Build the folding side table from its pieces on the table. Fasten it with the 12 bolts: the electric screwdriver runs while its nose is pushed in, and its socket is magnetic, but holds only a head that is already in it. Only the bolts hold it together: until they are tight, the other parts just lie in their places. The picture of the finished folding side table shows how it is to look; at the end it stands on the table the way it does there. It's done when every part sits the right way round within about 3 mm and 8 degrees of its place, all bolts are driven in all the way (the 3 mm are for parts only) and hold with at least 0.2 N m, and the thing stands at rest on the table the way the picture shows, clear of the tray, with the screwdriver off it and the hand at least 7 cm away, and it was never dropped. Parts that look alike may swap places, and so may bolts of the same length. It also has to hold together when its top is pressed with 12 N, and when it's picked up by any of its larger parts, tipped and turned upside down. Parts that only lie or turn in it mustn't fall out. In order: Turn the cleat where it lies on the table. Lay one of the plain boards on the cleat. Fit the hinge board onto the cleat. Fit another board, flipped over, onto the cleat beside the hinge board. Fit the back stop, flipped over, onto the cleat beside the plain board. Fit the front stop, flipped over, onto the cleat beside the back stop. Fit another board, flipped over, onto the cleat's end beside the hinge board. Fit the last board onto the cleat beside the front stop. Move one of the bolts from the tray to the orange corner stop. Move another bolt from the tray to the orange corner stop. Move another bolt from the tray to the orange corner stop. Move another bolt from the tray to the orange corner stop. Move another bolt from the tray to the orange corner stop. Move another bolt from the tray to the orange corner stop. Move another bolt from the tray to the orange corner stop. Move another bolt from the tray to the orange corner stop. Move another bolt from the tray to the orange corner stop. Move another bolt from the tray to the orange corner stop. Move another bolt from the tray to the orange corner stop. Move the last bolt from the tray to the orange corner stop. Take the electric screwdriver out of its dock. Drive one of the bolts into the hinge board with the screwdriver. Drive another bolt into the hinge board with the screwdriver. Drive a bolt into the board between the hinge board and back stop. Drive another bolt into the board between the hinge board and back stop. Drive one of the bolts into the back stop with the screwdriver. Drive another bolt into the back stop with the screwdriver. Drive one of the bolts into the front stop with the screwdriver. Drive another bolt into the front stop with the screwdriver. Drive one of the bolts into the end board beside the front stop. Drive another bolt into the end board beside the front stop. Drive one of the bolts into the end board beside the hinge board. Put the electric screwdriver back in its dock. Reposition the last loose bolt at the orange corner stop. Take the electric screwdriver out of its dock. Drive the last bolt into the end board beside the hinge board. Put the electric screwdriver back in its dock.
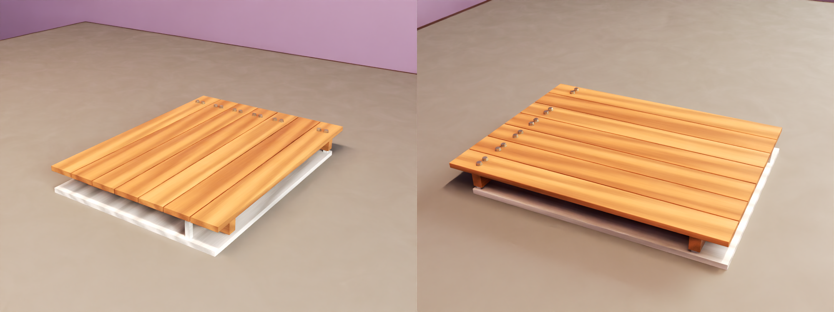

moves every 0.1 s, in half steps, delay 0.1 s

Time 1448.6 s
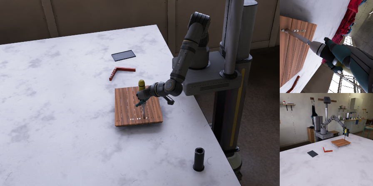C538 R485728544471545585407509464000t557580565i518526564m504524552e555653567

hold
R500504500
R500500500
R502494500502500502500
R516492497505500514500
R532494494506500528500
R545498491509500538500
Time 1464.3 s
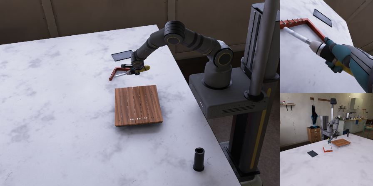C538 R478759624491600498515503599000t557580565i518526564m504524553e527660561

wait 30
R498498500
R494500498
R490500499502500502500
R486502499
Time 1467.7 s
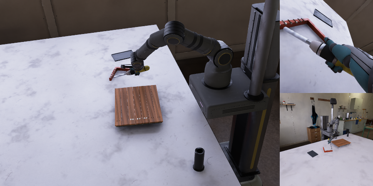C538 R477759624491600498515503599000t557580565i518526564m504524553e527660561

R486502501
R486502503
R486502503
R488502503
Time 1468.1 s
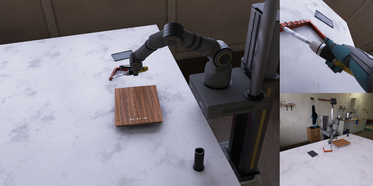C538 R475760624490600499515502599000t557580565i518526564m504524553e526662561

R490500503
R492500503
R494498502
R494498500
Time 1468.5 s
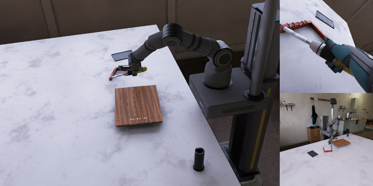C538 R474760625490599499515502599000t557580565i518526564m504524553e525663562

R494498500
hold
R496500502
hold
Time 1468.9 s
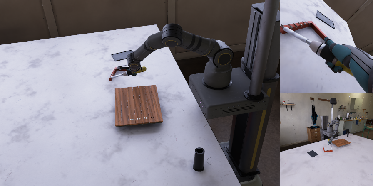C538 R473760625490599499515502599000t557580565i518526564m504524553e525663562

R496498502
R500498500
hold
hold
hold
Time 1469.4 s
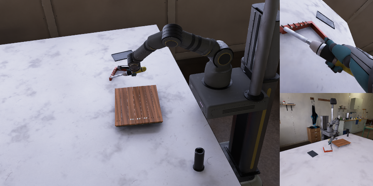C538 R473761625490599499515502599000t557580565i518526564m504524553e525664562

R500496500
hold
hold
hold
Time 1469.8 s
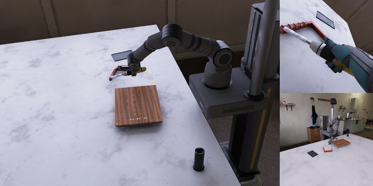C538 R473760625490599499515502599000t557580565i518526564m504524553e525663562

hold
hold
hold
hold
hold
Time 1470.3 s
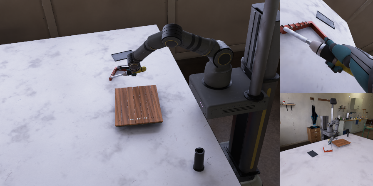C538 R473760625490599499515502599000t557580565i518526564m504524553e525663562

hold
hold
hold
hold
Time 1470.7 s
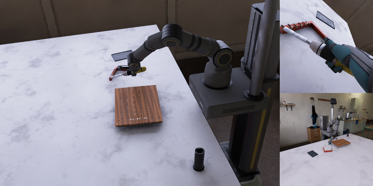C538 R473760625490599499515502599000t557580565i518526564m504524553e525663562

hold
hold
hold
hold
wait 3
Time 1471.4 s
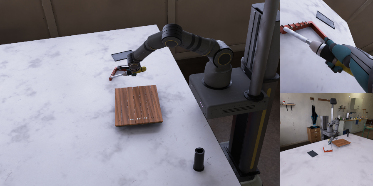C538 R473760625490599499515502599000t557580565i518526564m504524553e525663562

hold
hold
hold
hold
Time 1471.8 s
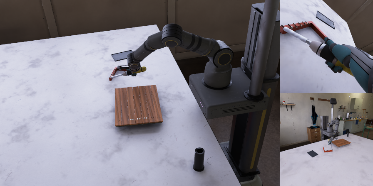C538 R473760625490599499515502599000t557580565i518526564m504524553e525663562

hold
hold
hold
hold
hold
